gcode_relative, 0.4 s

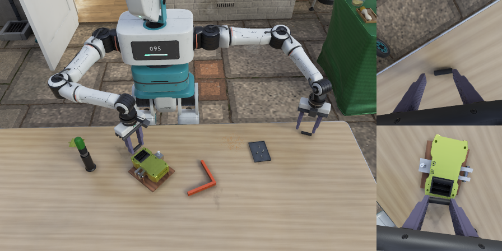R 455 -92 125, -1 0 -100, 78 -63 -1, 49. L 301 697 43, 0 0 -100, 37 93 0, 64. Base. Camera 1278 155 1173, -67 -2 -75, 1 100 -3

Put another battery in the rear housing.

T1 G91 G1 X7.4 Y9.4 Z-16.1 A0.1 B0.0 C-2.5 S43.8
